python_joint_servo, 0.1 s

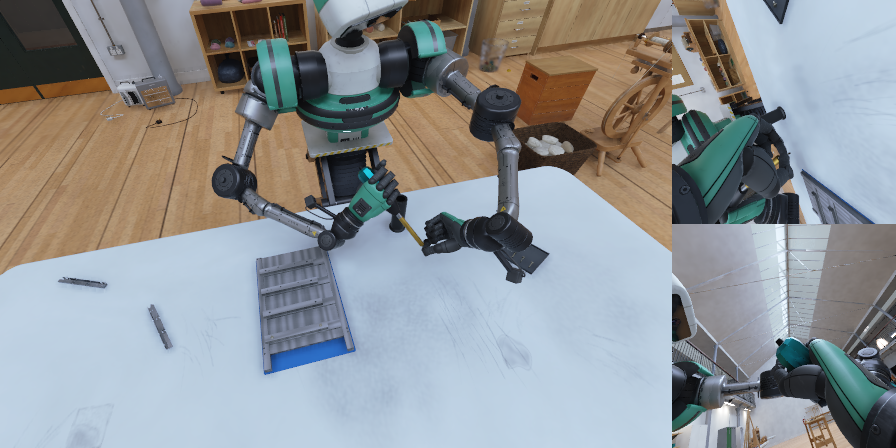R joints 41 36 -57 95 6 66 104, 376 16 252, -56 80 21, 54 16 82, 0, tips 36 65 102, 20 36 71, 6 34 71, -9 29 68, -20 28 67. L joints 92 16 -97 45 -49 108 -27, 513 52 108, -26 -77 -58, 79 -51 33, 0, tips 18 -40 106, 19 -53 108, 7 -45 63, -10 -43 56, -22 -42 51. Torso joints 213. Base. Camera 956 -221 694, -70 12 -71, 21 98 -5
right.servo_j([0.716, 0.627, -1.003, 1.659, 0.097, 1.157, 1.819])
right.gripper.move(0.000)
right.move_thumb(0.036, 0.065, 0.102)
right.move_index(0.020, 0.036, 0.071)
right.move_middle(0.006, 0.034, 0.071)
right.move_ring(-0.009, 0.029, 0.068)
right.move_little(-0.020, 0.028, 0.067)
left.servo_j([1.608, 0.287, -1.687, 0.791, -0.858, 1.886, -0.476])
left.gripper.move(0.000)
left.move_thumb(0.018, -0.040, 0.106)
left.move_index(0.019, -0.053, 0.108)
left.move_middle(0.007, -0.045, 0.063)
left.move_ring(-0.010, -0.043, 0.056)
left.move_little(-0.022, -0.042, 0.051)
torso.move(0.213)
base.move(0.000, 0.000, 0.000)

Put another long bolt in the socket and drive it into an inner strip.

right.servo_j([0.719, 0.628, -1.005, 1.660, 0.094, 1.156, 1.821])
right.move_thumb(0.034, 0.074, 0.097)
right.move_index(0.021, 0.045, 0.054)
right.move_middle(0.005, 0.044, 0.054)
right.move_ring(-0.010, 0.040, 0.051)
right.move_little(-0.021, 0.039, 0.047)
left.servo_j([1.609, 0.300, -1.687, 0.816, -0.860, 1.869, -0.461])
left.move_thumb(0.019, -0.045, 0.103)
left.move_index(0.020, -0.047, 0.104)
left.move_little(-0.021, -0.042, 0.051)
